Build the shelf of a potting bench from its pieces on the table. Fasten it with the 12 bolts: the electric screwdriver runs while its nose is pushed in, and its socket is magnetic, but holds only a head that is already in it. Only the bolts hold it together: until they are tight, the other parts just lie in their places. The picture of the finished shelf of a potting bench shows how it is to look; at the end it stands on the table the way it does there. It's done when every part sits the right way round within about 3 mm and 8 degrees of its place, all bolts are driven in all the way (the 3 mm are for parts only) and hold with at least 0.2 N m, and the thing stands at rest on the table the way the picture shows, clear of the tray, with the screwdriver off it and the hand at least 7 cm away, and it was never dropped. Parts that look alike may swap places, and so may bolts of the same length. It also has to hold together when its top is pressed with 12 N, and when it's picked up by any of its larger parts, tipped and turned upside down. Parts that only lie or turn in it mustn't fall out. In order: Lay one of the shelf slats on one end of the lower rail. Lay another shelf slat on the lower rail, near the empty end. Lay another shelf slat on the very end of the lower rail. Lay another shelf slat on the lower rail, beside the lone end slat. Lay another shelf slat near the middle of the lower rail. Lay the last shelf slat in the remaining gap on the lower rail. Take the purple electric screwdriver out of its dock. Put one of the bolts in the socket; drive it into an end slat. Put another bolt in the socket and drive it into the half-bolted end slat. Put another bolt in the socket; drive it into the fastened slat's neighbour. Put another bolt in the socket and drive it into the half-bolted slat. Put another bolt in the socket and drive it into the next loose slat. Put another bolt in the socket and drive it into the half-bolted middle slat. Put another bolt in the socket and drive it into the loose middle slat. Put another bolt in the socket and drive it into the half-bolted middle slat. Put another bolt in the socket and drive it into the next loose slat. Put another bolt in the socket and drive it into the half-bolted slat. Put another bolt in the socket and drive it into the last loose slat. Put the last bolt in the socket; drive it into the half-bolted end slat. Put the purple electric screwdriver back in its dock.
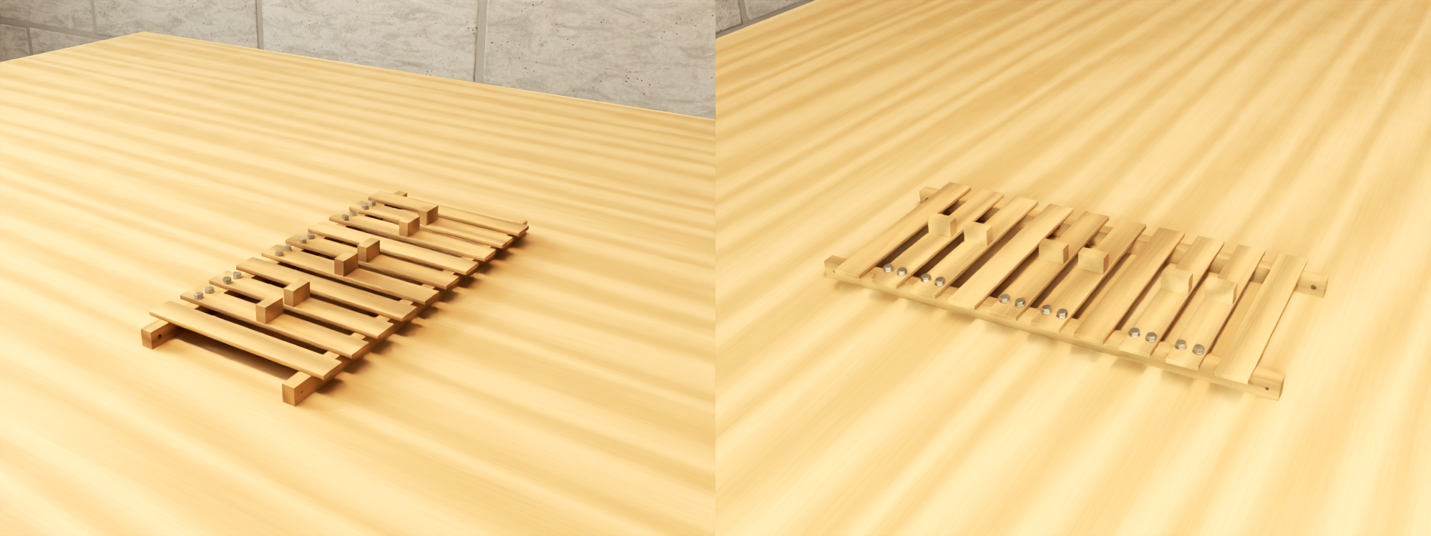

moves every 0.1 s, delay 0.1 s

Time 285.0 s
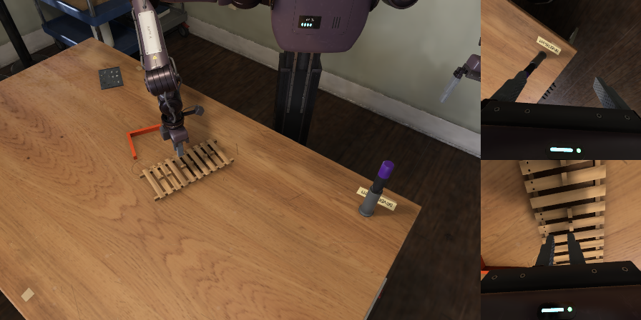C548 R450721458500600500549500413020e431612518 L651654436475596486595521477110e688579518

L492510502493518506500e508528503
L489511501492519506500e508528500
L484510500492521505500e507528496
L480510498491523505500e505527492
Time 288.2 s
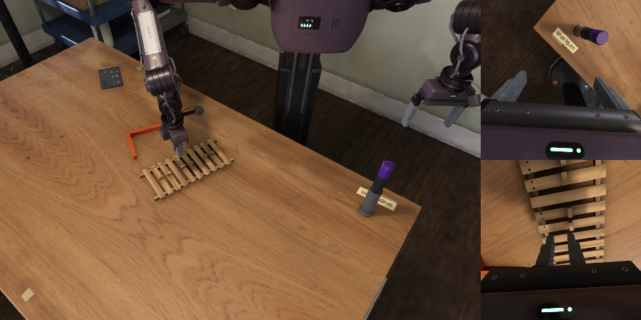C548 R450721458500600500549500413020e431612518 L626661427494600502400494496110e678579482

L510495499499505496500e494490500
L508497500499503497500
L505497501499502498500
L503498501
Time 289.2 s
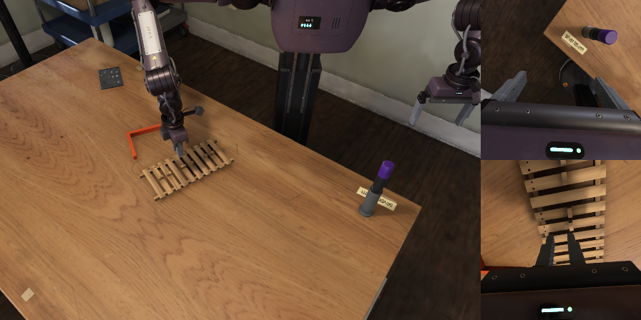C548 R450721458500600500549500413020e431612518 L630659426500600500400500503110e676574483

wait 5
L500500501500501500460
L498501499500501500460
L495503497500501500460
L489506494
L483509490499502500500
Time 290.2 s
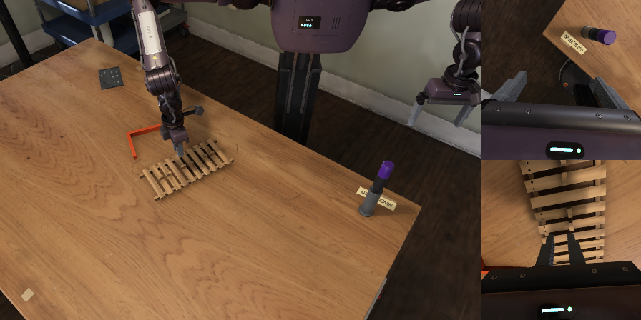C548 R450721458500600500549500413020e431612518 L629659426500600500400500505110e675574482

L476513486499503500460
L471516484500503500469
L469518483500504500500
L469518483499504500500
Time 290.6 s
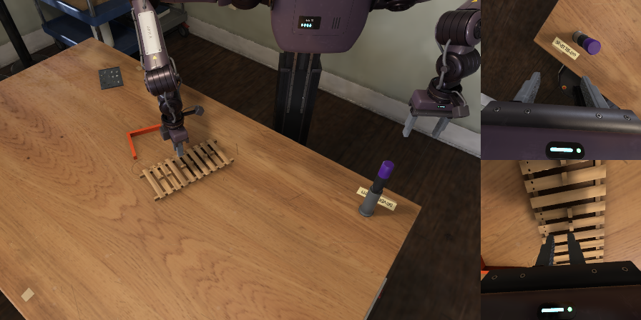C548 R450721458500600500549500413020e431612518 L619665419500600500400500508058e667573472

L473516486499503501500e478510475
L478514489500503501500
L485513492
L489512494499501500500
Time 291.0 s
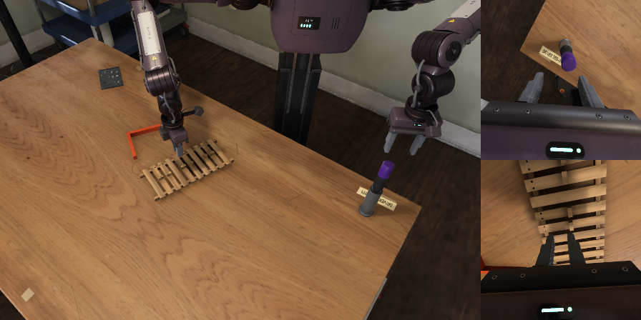C548 R450721458500600500549500413020e431612518 L606673413500600501401500514056e657576461

L495509497
L499505500
L501503502
L502501502
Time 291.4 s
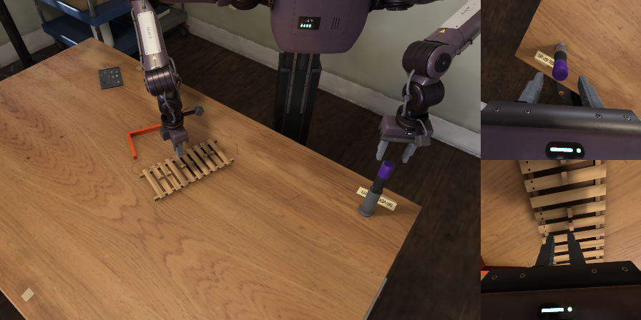C548 R450721458500600500549500413020e431612518 L603677411500600500401500515056e654578458

hold
hold
hold
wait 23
L501502501
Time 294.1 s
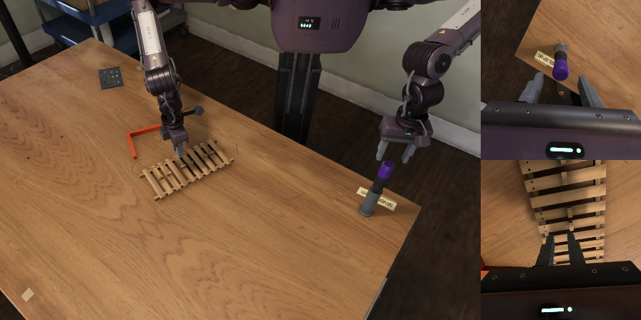C548 R450721458500600500549500413020e431612518 L603677411500600500401500515056e654578458

L501506501
L501514501
L501521501e500516492
L501525502e502523491
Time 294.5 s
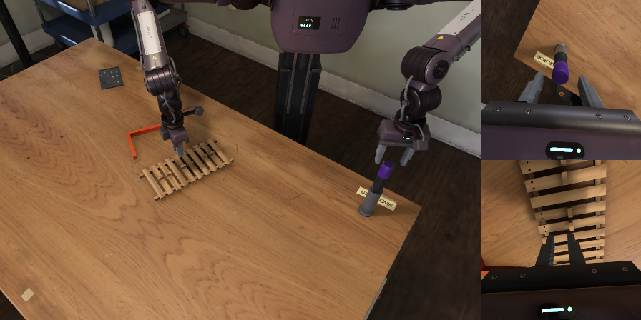C548 R450721458500600500549500413020e431612518 L603682411500600500401500515056e654580457

L502526501500500501488
L502526501
L502525502
L501523502
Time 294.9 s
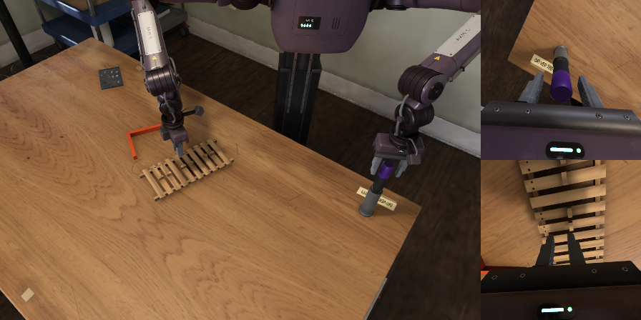C548 R450721458500600500549500413020e431612518 L603694411500600500401500515056e654588454

L500520501
L501516501
L501512502
L501508502
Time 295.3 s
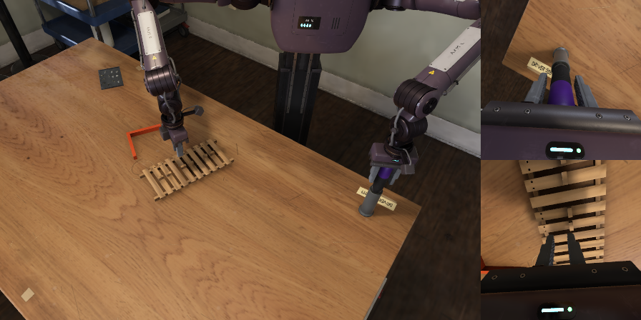C548 R450721458500600500549500413020e431612518 L603702411500600500401500515044e653593452

L501505501
L501502500
hold
L501502501
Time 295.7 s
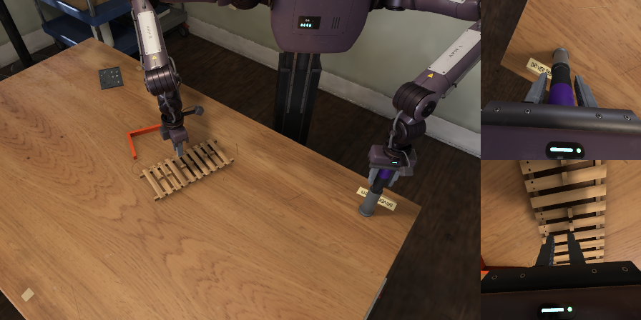C548 R450721459500600500549500413020e431612518 L603704411500600500401500515044e653595451

L501502501500500500460
L501502501500500500460
L501502501500500500460
hold
L501502501500500500468
hold
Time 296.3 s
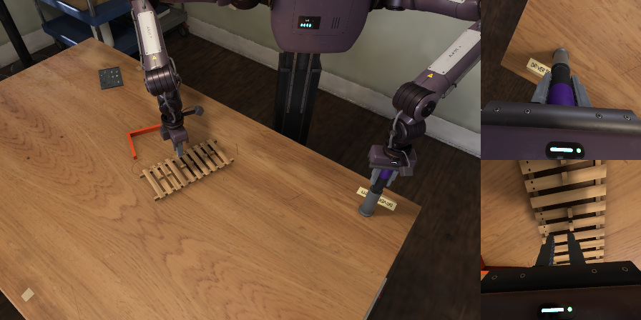C548 R450721458500600500549500413020e431612518 L603704411500600500401500515031e653595451

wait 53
L501499501
L501496501
L501490502
L501483502
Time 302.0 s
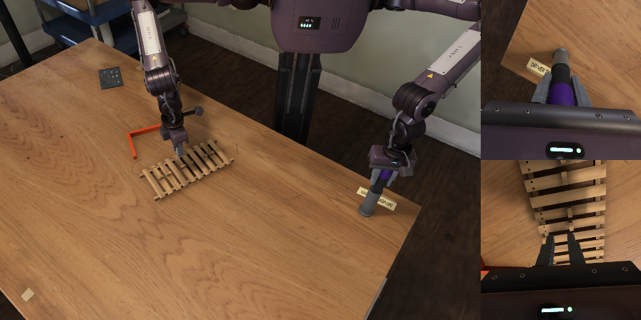C548 R450721458500600500549500413020e431612518 L603704411500600500401500515031e653595451

L501475501
L501469501
L500463501
L500460501
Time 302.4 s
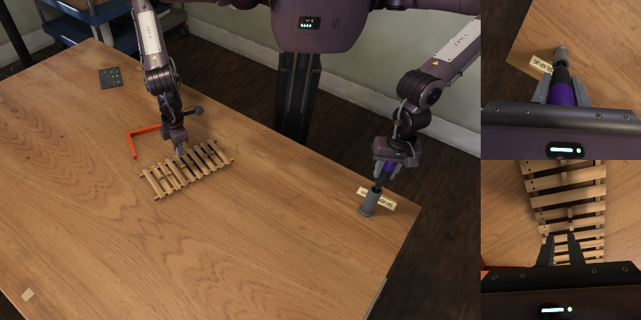C548 R450721458500600500549500413020e431612518 L603694411500600500401500515031e655590454

L500456501e499478508
L501455502
L501459502
L501465501
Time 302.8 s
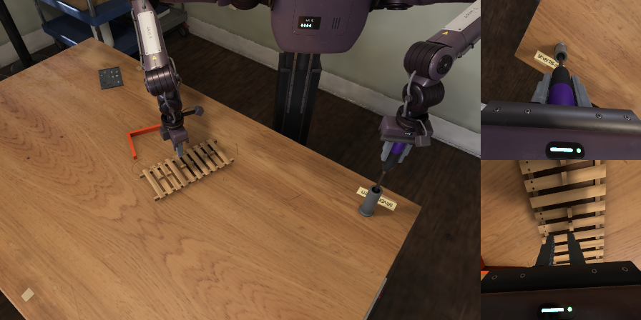C548 R450721458500600500549500413020e431612518 L603675411500600500401500515031e656581458

L501471501
L501475501e495487504
L501480501e493485505
L501484501e492485505
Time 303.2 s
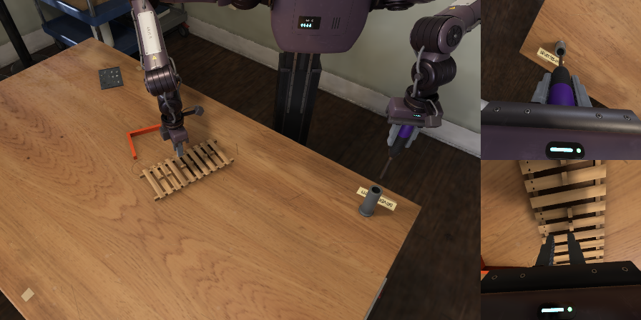C548 R450721458500600500549500413020e431612518 L603662411500600500401500515031e656575461

L501489501
L501493501
L502496501
hold
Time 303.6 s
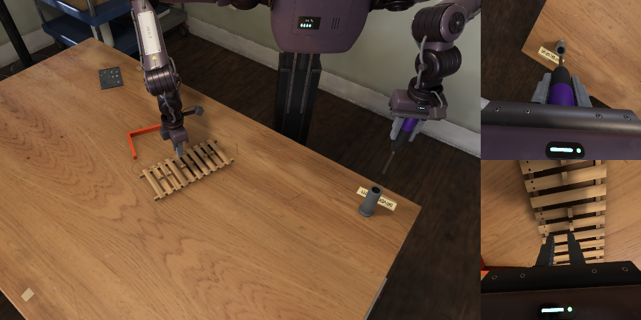C548 R450721458500600500549500413020e431612518 L603657411500600500401500515031e655571463

L501499501
hold
hold
hold
hold
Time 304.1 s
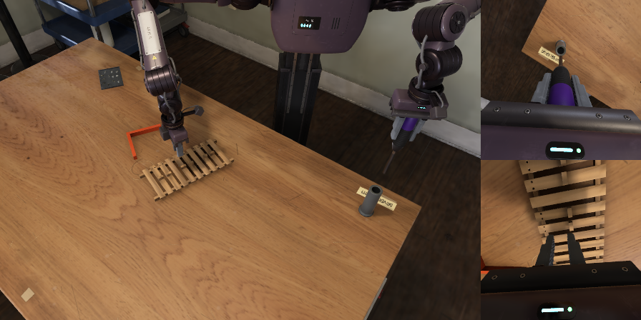C548 R450721458500600500549500413020e431612518 L603657411500600500401500515031e655571463

hold
B500496493
B499488482
B498479469
B497471457
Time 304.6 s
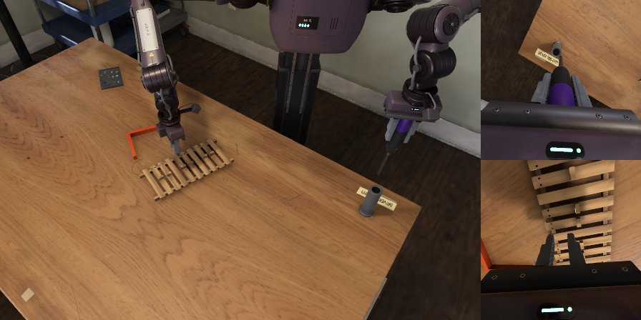C548 R445720463500600500546500411020e428612522 L597657410499600500402499518031e651571461

B496464446
B495458437
B494455431
B494453428
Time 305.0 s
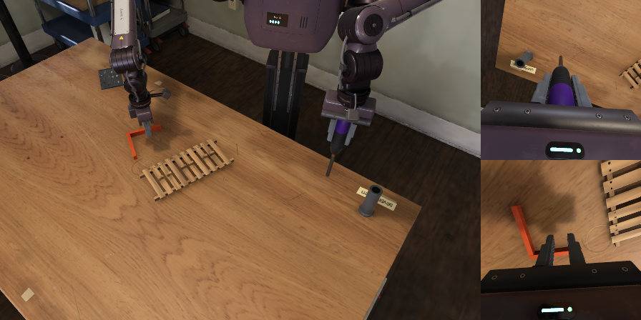C548 R417721488500600500529500404020e413612546 L556657409500600500406500535031e623571451

B493452426
B493452427
B494454430
B495457436
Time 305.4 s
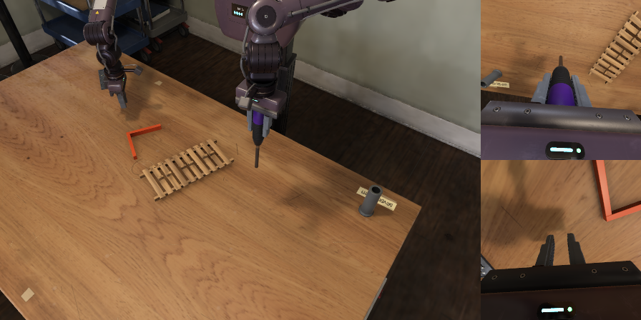C548 R389721526500600500507500400020e398612584 L507657419500600500417500555031e582571444

B496462443
B496469453
B497477464
B499485476
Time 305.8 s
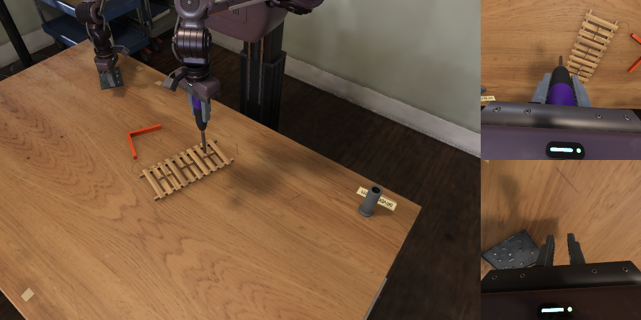C548 R374721558501600500491500400020e392612616 L473657433500600500427500568031e549571445

B500493489
hold
hold
hold
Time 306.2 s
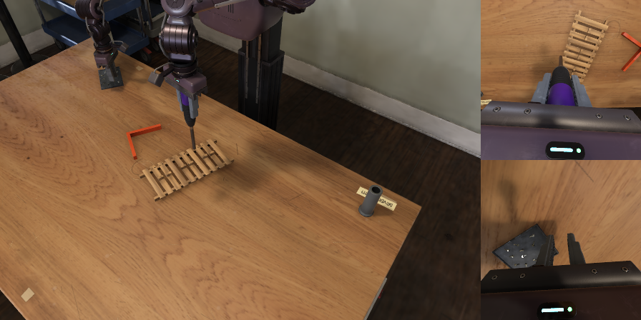C548 R372721563500600500488500401020e392612623 L468657435500600500429500570031e541571447

hold
hold
hold
hold
